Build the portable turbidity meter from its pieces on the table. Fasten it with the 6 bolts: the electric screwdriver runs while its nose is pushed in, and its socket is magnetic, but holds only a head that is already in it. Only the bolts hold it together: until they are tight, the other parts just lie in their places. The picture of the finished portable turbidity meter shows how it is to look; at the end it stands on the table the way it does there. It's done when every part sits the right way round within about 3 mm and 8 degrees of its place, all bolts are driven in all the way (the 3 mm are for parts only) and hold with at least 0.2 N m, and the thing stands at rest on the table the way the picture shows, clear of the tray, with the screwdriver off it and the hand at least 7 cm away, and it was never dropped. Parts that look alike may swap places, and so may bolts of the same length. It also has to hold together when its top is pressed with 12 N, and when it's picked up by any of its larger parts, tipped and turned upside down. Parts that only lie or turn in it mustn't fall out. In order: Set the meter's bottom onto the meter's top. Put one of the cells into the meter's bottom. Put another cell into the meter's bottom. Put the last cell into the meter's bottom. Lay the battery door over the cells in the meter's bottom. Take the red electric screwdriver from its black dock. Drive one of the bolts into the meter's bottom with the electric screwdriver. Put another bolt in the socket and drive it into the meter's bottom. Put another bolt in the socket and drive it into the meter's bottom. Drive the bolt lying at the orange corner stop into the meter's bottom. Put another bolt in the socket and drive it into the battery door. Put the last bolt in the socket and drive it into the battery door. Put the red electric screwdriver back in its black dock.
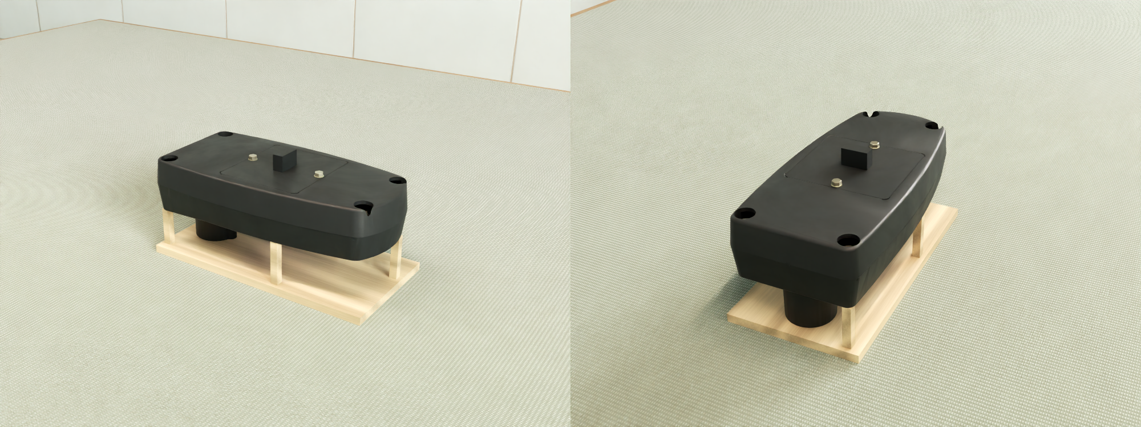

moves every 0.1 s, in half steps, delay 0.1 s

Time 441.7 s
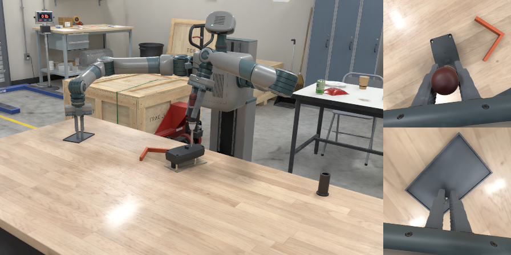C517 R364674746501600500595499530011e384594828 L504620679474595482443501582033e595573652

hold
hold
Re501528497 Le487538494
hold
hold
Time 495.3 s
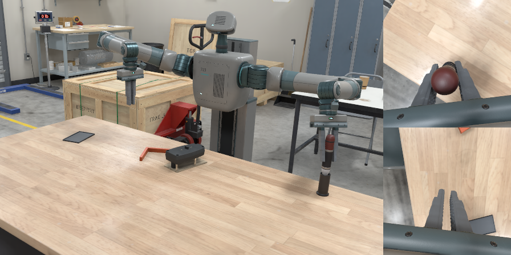C517 R430626745500600501429501430012e389558819 L636640612503595468400500492033e682587704

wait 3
L499496503
L499500503
L499502503
L500504504500500500527
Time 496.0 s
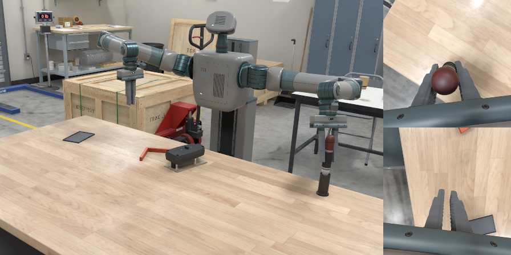C517 R430626745500600501429501430012e389558819 L636641612503595468400501492033e682587704

L500504504
hold
hold
hold
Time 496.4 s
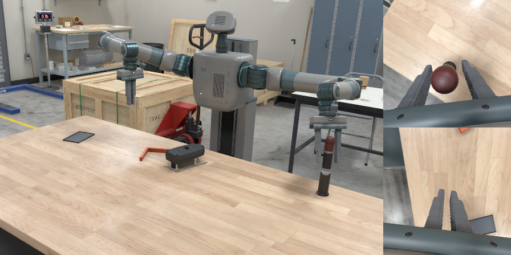C517 R430626745500600501429500430012e389558819 L636642612503595468400501492060e682587704

hold
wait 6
L499482503
L500458504
L499426503
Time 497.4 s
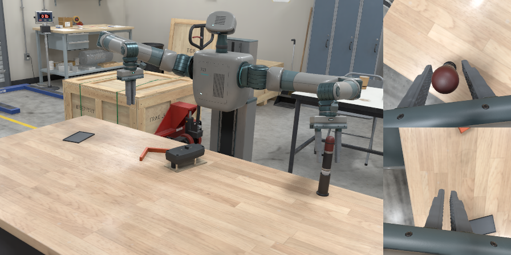C517 R430626745500600501429501430012e389558819 L636640612503595468400501492060e682587704

L501402502
L498388501
L499382503
L499390503
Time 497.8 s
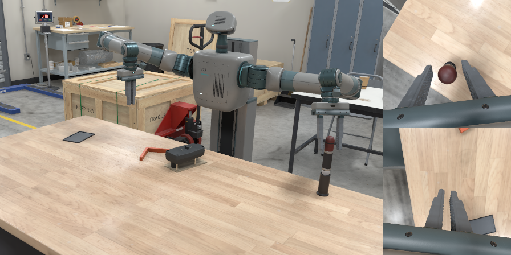C517 R430626745500600501429500430012e389558819 L636623612503595468400500492060e680586701

L500406504
L500434504
L500462504
hold
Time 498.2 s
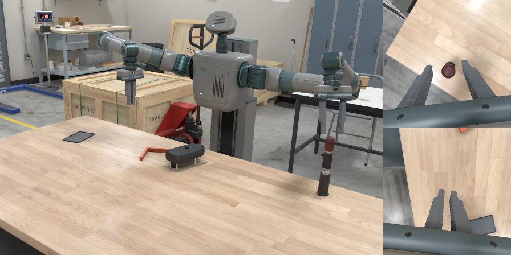C517 R430626745500600501429501430012e389558819 L636611612503595468400500492060e677585697

L501492504500500500500
hold
hold
L499498503
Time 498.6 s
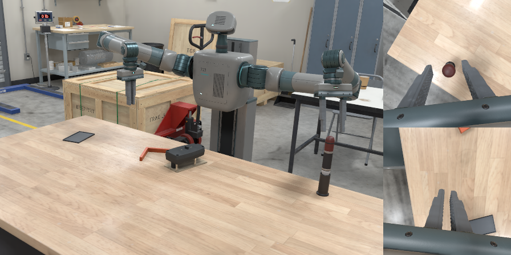C517 R430626745500600501429500430012e389558819 L636610612503595469400500492060e677585696

hold
hold
hold
hold
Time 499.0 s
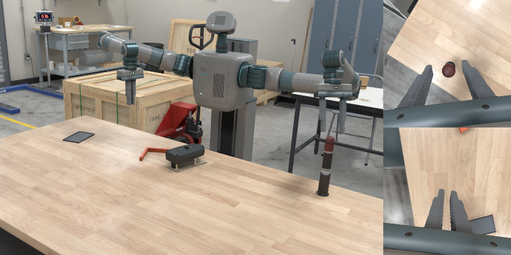C517 R430626745500600501429500430012e389558819 L636610612503595469400500492060e677585696

hold
hold
hold
hold
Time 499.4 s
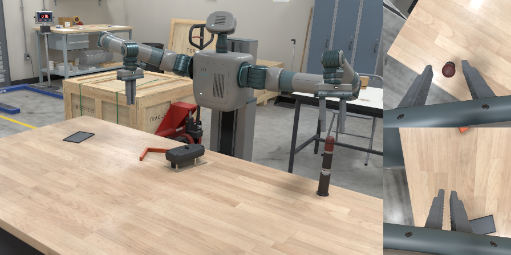C517 R430626745500600501429501430012e389558819 L636610612503595469400500492060e677585696

done
